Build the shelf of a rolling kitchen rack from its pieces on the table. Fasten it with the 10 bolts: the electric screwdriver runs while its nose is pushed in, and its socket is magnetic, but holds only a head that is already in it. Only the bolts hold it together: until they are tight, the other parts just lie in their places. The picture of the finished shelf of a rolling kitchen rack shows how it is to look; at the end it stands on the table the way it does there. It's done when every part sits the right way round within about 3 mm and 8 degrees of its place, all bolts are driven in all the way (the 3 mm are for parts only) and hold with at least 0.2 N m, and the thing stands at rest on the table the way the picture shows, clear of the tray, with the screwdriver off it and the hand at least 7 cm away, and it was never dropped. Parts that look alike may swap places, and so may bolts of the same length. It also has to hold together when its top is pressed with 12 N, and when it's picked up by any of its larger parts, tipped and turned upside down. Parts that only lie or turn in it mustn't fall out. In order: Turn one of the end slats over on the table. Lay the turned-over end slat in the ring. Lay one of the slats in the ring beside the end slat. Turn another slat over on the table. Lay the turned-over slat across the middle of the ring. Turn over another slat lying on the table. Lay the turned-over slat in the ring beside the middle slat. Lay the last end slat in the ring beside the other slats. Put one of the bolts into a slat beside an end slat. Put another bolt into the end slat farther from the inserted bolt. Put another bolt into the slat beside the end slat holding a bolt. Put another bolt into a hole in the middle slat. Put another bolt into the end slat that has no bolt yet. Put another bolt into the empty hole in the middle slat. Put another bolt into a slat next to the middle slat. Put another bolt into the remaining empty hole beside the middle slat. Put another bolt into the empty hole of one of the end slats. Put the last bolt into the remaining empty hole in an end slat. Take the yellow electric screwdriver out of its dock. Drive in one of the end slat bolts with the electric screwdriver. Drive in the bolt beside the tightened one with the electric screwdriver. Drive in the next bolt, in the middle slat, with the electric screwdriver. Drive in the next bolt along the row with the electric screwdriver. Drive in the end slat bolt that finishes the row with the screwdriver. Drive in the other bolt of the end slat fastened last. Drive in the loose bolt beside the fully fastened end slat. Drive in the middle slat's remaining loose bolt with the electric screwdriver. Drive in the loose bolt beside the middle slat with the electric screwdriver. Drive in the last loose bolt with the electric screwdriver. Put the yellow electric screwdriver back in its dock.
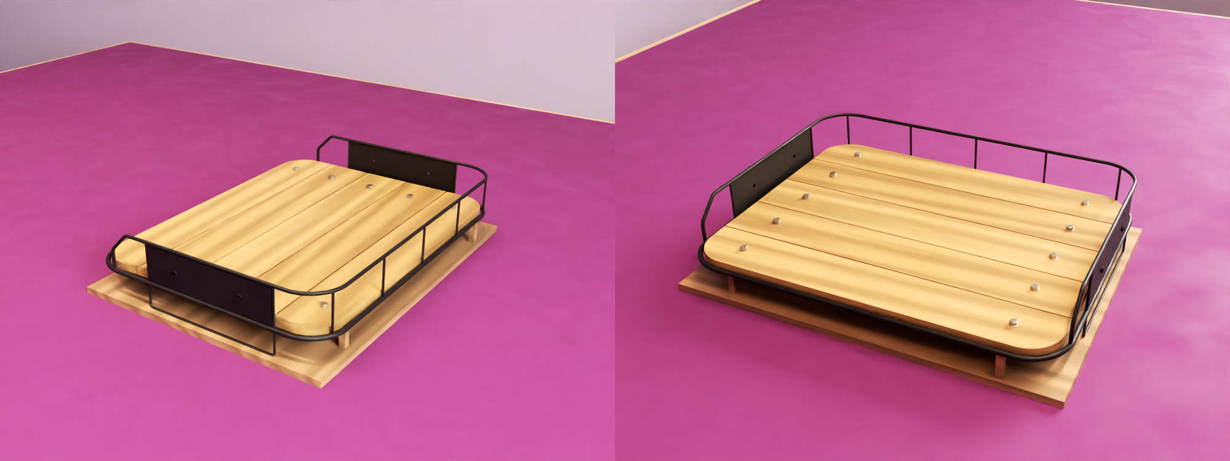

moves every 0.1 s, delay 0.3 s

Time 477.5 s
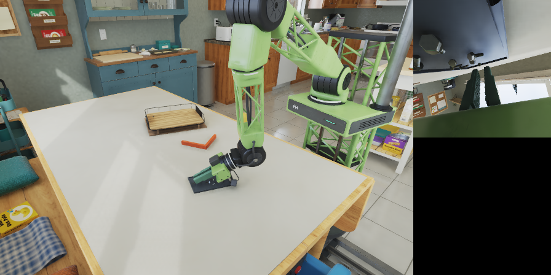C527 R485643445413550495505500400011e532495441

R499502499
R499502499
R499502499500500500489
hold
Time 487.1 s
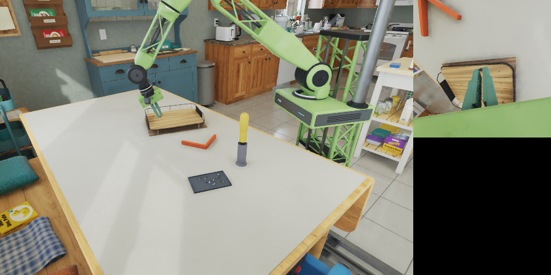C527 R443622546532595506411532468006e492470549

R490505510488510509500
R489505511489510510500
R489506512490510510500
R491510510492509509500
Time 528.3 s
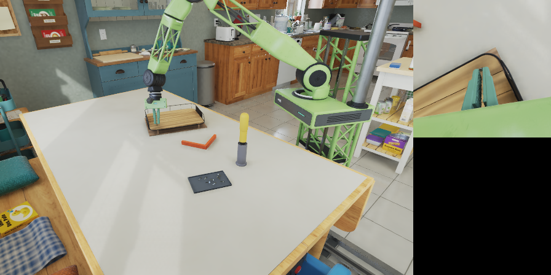C527 R435637555502594466400499492006e488476574

hold
hold
hold
hold
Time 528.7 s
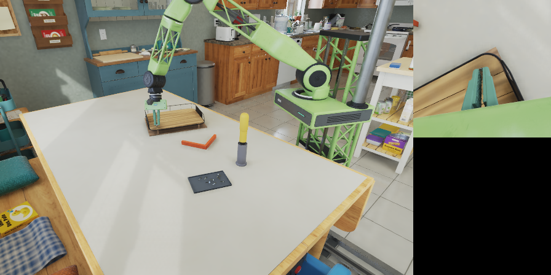C527 R435640555502594466400499492006e488478574

hold
hold
hold
hold
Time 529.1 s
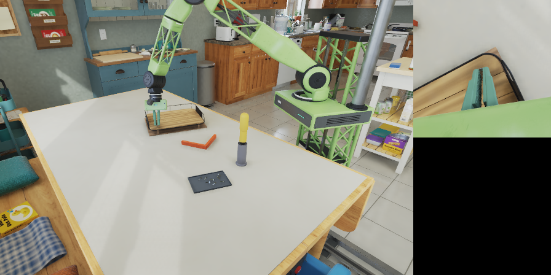C527 R435640555502594466400499492006e488478574

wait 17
R500500500500500500515
R500500500500500500505
hold
hold
hold
R500499500
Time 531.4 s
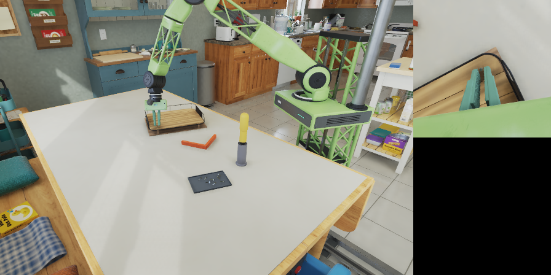C527 R435640555502594466400499492016e488478574

R500498500500500500505
R500498500
R500498500
hold
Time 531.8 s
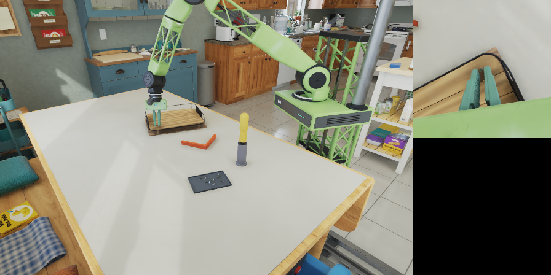C527 R435639555502594466400499492012e488478574

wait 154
R500499500
R500494500
R500487500
R500476501
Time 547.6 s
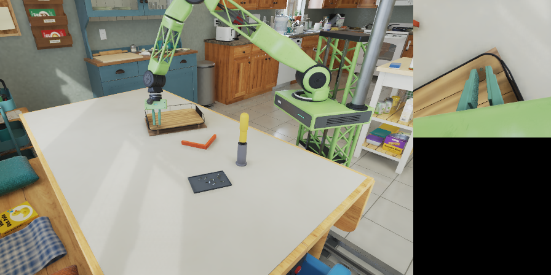C527 R435639555502594466400499492016e488477574

R500470501
R500474500
R500482499
R500491499
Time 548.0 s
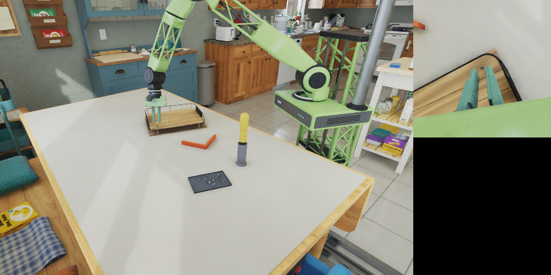C527 R435633555502594466400499492016e491473574

hold
hold
hold
hold
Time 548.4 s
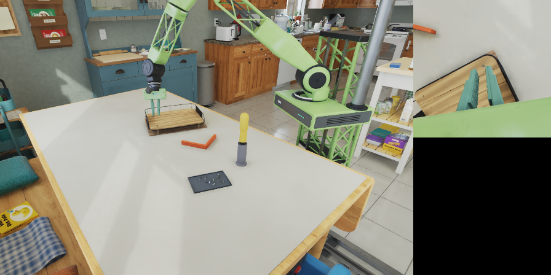C527 R435624555502594466400499492016e496467574

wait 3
B498504505
B492516518
B486530534
B481542546
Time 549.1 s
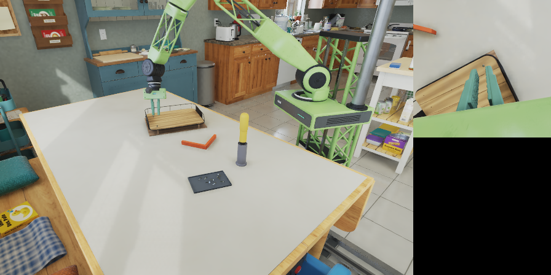C527 R435624555502594466400499492016e496467574

B480547552
B482546550
B487539541
B493526527
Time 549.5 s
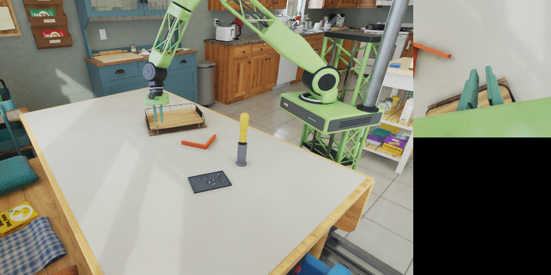C527 R445625526505594466402499483016e504467550

hold
hold
hold
hold
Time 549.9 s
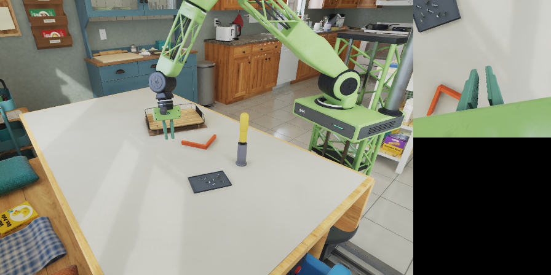C527 R462624486509594468404499471016e518467517

hold
hold
hold
hold
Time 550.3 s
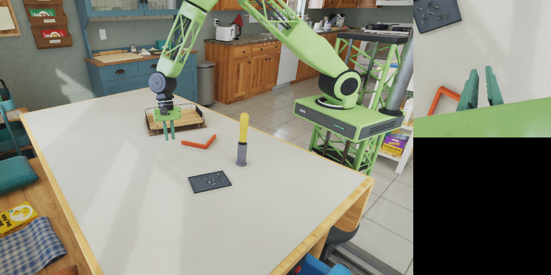C527 R462624487509594467404499471016e517467518

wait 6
R501500499501499499500
R504501498503498497500
R507502497505497495500
R510503495508495492500
